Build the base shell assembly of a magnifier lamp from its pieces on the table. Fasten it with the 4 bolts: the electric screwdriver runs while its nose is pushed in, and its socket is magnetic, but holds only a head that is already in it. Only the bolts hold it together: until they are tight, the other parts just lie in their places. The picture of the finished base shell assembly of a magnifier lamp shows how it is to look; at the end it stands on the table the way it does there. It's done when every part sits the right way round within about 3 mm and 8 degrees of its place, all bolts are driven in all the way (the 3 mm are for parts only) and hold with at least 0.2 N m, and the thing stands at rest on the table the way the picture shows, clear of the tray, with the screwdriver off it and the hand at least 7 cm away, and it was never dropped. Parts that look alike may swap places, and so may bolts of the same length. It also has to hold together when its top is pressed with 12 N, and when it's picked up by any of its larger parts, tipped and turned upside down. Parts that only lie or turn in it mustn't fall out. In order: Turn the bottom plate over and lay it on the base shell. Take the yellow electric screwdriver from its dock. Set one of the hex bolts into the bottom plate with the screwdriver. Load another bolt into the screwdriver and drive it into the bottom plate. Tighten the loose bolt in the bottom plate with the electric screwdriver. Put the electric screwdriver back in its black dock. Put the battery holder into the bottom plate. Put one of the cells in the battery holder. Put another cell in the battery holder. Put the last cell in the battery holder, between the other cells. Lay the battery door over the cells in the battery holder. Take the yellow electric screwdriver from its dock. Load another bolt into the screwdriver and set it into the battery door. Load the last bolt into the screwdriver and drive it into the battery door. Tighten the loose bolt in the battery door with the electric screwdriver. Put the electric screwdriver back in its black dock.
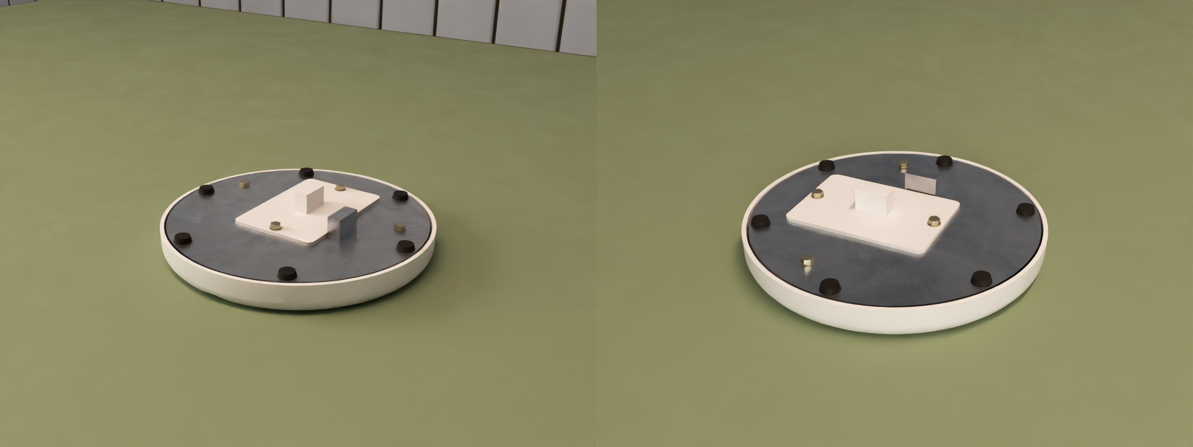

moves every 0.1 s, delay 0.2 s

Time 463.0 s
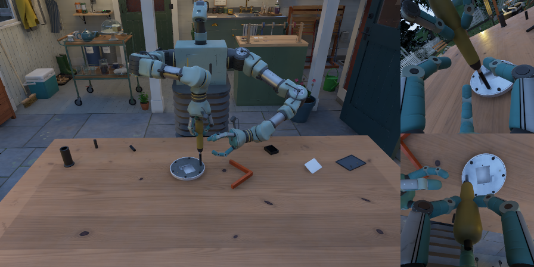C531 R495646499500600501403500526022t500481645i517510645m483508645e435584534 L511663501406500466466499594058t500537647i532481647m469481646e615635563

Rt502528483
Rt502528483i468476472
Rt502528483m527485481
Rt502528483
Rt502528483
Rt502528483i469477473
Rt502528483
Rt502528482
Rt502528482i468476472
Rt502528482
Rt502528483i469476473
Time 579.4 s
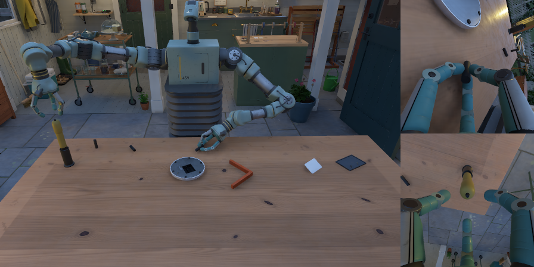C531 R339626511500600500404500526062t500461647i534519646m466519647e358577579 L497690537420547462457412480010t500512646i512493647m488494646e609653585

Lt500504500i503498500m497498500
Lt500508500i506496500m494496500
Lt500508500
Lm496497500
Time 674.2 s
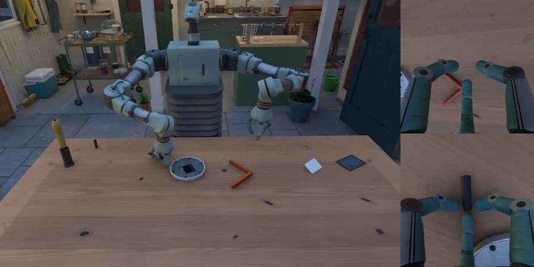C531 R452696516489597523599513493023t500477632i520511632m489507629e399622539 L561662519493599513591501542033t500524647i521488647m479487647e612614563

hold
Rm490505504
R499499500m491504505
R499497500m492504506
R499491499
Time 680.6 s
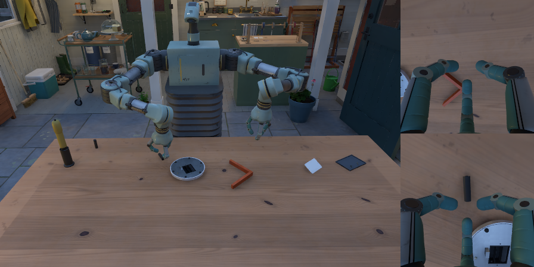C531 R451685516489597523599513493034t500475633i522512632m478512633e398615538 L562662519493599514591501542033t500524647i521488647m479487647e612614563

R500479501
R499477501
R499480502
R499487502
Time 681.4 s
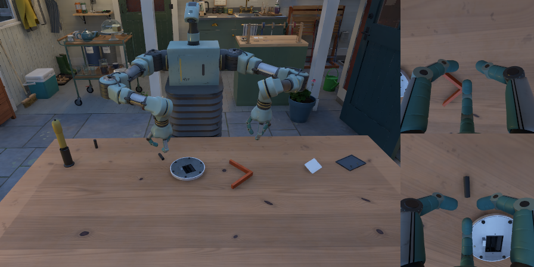C531 R451676516489597523599513493034t500475633i522512632m478512633e397610538 L562662519493599514591501542033t500524647i521488647m479487647e612614563

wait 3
R499499501t500493506i506504506m494503506
Rt500479513i521513514m479512514
Rt500458515i533520515m467520515
Rt500457508i538522508m462523508
Rt500465501
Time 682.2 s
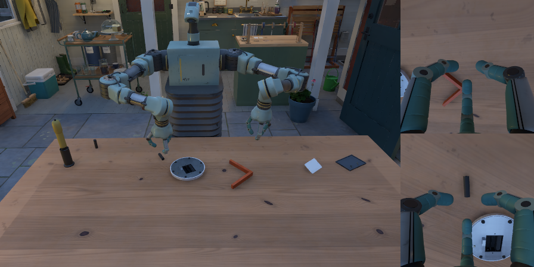C531 R452676516489597523599513493062t500462643i534520643m466519643e397610538 L562662519493599514591501542033t500524647i521488647m479487647e612614563

Rt500481498i518510498m482510498
Rm491505498
Ri505503499
hold
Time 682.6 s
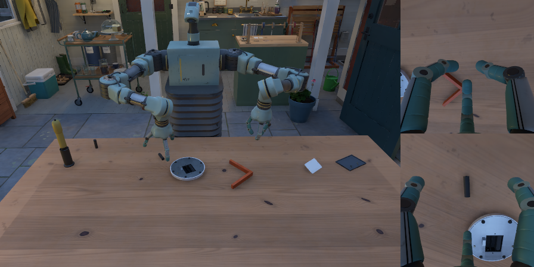C531 R451676516489597523599513493142t500419647i568539647m432540648e397610538 L562662519493599514591501542033t500524647i521488647m479487647e612614563

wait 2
Rt500502500i498499500m501499500
R499499501500499499500t500505501i493496502m506496502
R499500502499498499500t500514504i482489506m518489506
R499501503498495497500t500524504i469482505m531482505
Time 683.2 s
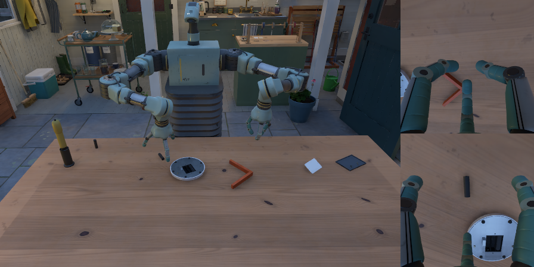C531 R451676516489597523599513493142t500419647i570540647m430541647e397610538 L562662519493599514591501542033t500524647i521488647m479487647e612614563

R499502505497491496500t500532503i458476501m542476501
R499502506496487495500t500523500i470483498m530483498
R499503508494484494500t500520496i475486492m525486492
R499503508493483493500t500496496i511507495m489507495
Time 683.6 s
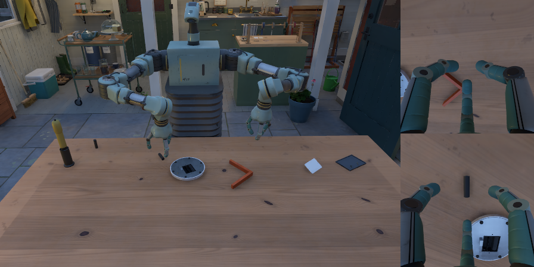C531 R451677517491597520600510500071t500448652i534520652m466520652e396610539 L562662519493599514591501542033t500524647i521488647m479487647e612614563

R498504509492482493500t500490497i509505498m491505498
R498504508492481493500t500485498i508504500m492504500
R498504508492481494500t500500499i498499500m502498500
R499504507493483495500t500510499i495497499m505497499
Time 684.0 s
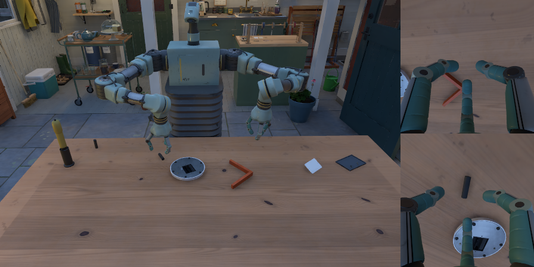C531 R451679519495599511598503519069t500449648i533519647m467519647e391611541 L562662519493599514591501542033t500524647i521488647m479487647e612614563

R499503507494485496500i494497500m507496500
R499502506495488497500t500512500
R499501504497492498500t500512500i496498500m504498500
R499500503498495499500t500512500i496497500m505498500
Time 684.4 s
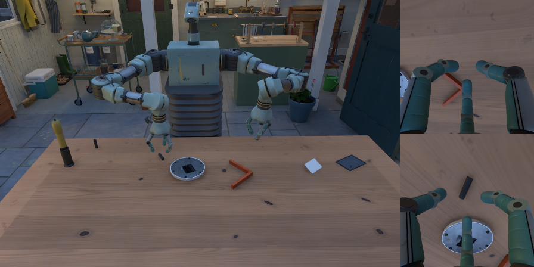C531 R451680521499600502593500538056t500456647i528516647m473516647e387612544 L561662519493599514591501542033t500524647i521488647m479487647e612614563

Rt500512500i496497500m504498500
Rt500504499i493496498m508496498
Rt500514494i479488490m520488490
Rt500524488i469482480m530482480
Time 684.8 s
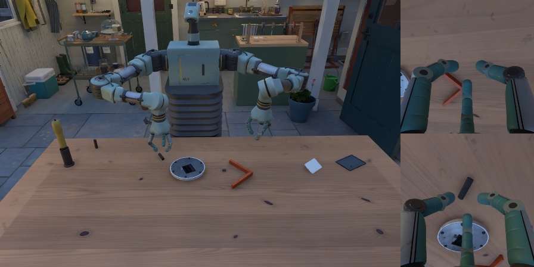C531 R451681521500600500590500543038t500471647i523513647m478513647e385613545 L561662519493599514591501542033t500524647i521488647m479487647e612614563

Rt500523489i473485482m526485482
Rt500492506i515509508m484509508
Rt500486508
hold
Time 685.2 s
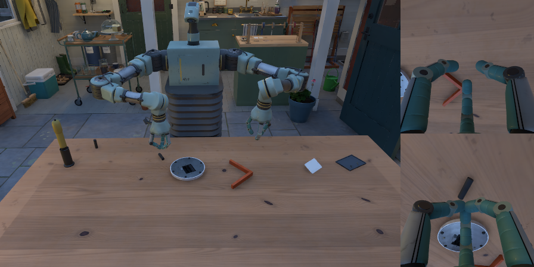C531 R451681521500600500590500543000t500489639i505500637m494500637e385613545 L561662519493599514591501542033t500524647i521488647m479487647e612614563

hold
Rt500499500i503502501
R500499501t500501499
Rt500501500m500501500
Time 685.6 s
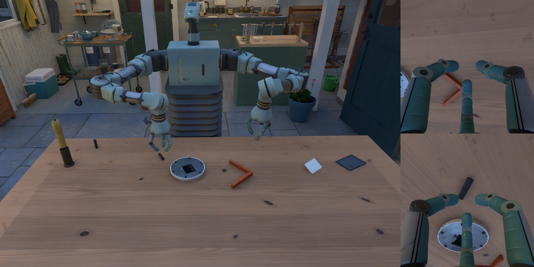C531 R451681521500600500590500543033t500475646i521512646m479512646e385613545 L561662519493599514591501542033t500524647i521488647m479487647e612614563

Rt500500501
Rt500499501
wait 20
R499502501
R499507501500499500500
R499515501500498500500
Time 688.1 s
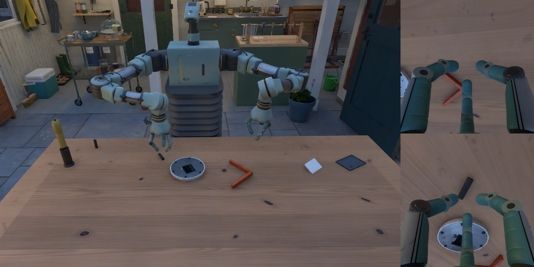C531 R451681521500600500590500543034t500475647i521512647m479512647e385613545 L561662519493599514591501542033t500524647i521488647m479487647e612614563

R499523500500496500500
R500525500500496500500
R500523500
R500515500
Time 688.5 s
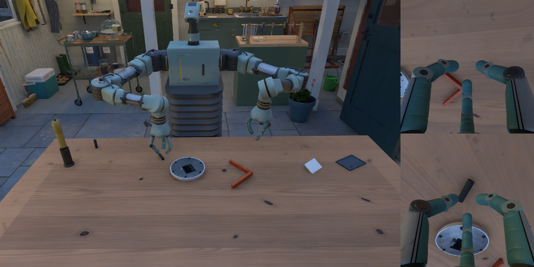C531 R451685521500600500589500545034t500475647i521512647m479512647e385615545 L561662519493599514591501542033t500524647i521488647m479487647e612614563

R500509501
R499504500
hold
hold
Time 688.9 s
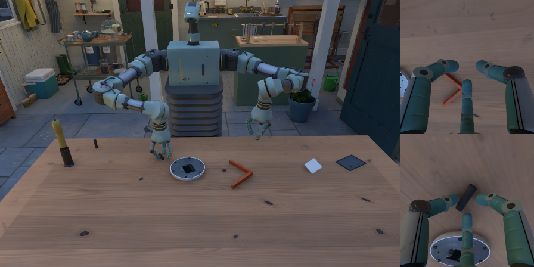C531 R451691521500600500588500547034t500475647i521512647m479513647e386619545 L561662519493599514591501542033t500524647i521488647m479487647e612614563

hold
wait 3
Rt500506500i496498500m504497500
hold
Rt500506500i495498500m504497500
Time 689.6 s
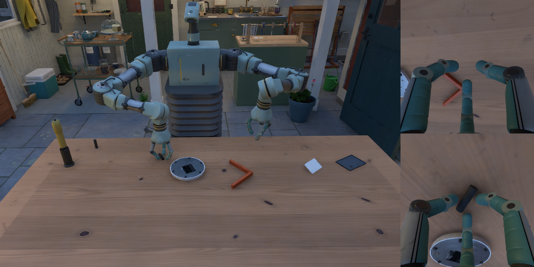C531 R451692521500600500588500547033t500475647i521512647m479512647e386620545 L561662519493599514591501542033t500524647i521488647m479487647e612614563

Rt500506500i495497500m505498500
Rt500506500i496497500m505498500
Rt500503500i495497500m505498500
Rt500500499i495497499m500499499
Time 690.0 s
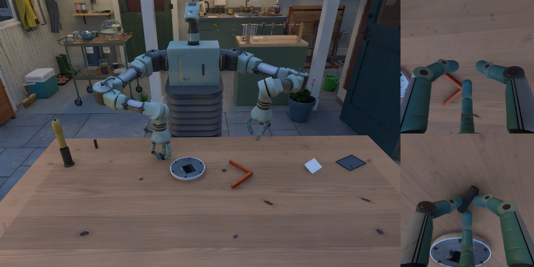C531 R451692521500600500588500547021t500483647i516509647m484510647e386620545 L561662519493599514591501542033t500524647i521488647m479487647e612614563

Ri494496499m499500499
R500499501i494496499
Rm499500500
Ri495496499
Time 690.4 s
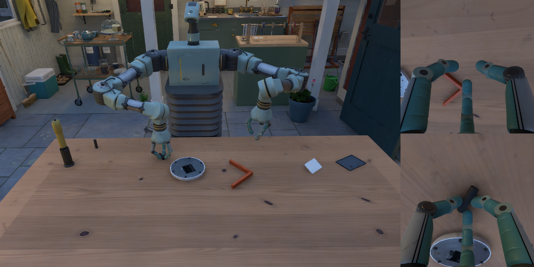C531 R451692521500600500588500547017t500482647i512508647m485509646e386619545 L561662519493599514591501542033t500524647i521488647m479487647e612614563

Ri494495499
hold
hold
Rt500505498i494495496m504498498
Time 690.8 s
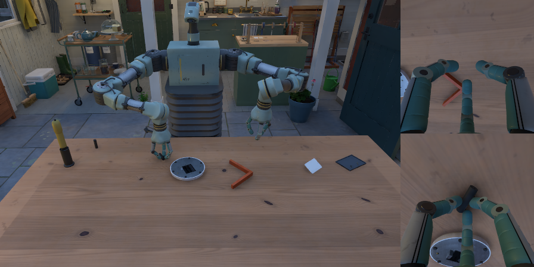C531 R451692521500600500588500547016t500482647i510507648m484509646e386619545 L561662519493599514591501542033t500524647i521488647m479487647e612614563

Rt500508496i490493493m508495496
hold
Rt500508497
R499498502
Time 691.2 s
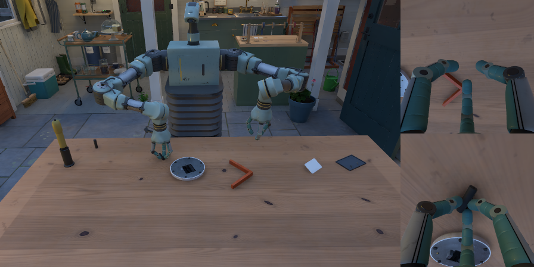C531 R451692521500600500588500547009t500483646i504506646m489507644e386619545 L561662519493599514591501542033t500524647i521488647m479487647e612614563

R499496502
R499492502
R500485501
R500482501
